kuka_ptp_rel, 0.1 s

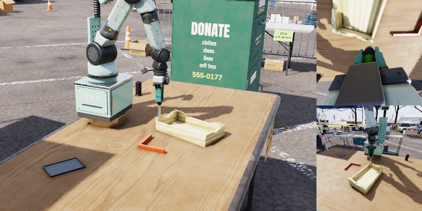R joints 16 28 29 141 -45 19 45, 296 24 166, 0 0 -100, 16 -99 0, 33. Camera 987 -1631 770, -37 87 -34, 92 39 2

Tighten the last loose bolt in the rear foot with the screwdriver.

PTP_REL {A1 -1.83, A2 -0.57, A3 -0.78, A4 -0.01, A5 -0.24, A6 0.68, A7 1.36}
GRIP(0.1)
